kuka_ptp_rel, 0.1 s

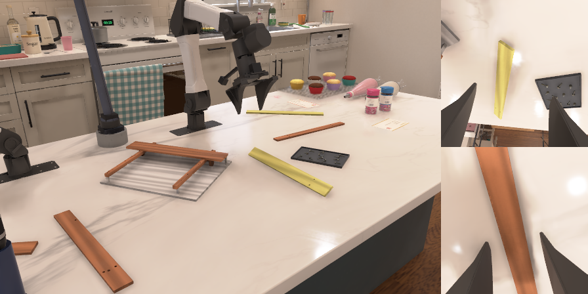R joints -75 51 52 78 89 116, 231 -766 795, 2 1 -100, -18 -98 -1, 51. L joints -3 -11 113 53 85 -10, 348 308 894, 43 -6 -90, 14 99 0, 75. Camera 1176 -420 1209, -75 55 -37, 60 80 -3

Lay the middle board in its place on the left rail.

R: PTP_REL {A1 -0.05, A2 -0.17, A3 0.57, A4 -0.41, A5 0.03, A6 -0.13}
